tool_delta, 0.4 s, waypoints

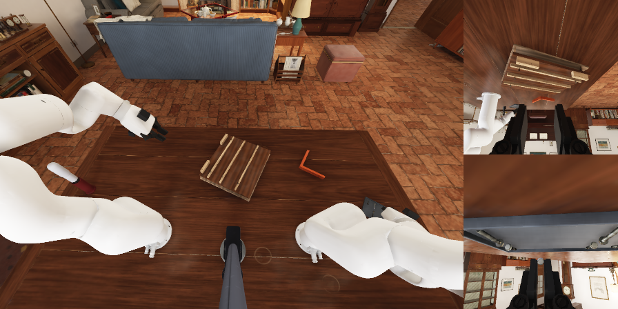R 711 754 231, 49 66 57, -75 0 66, 6. L -312 549 510, 64 77 -2, 3 0 100, 30. Camera 799, 0 81 59, 100 0 0

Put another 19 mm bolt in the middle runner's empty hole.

R465547490504527511498 L500500500500500500500
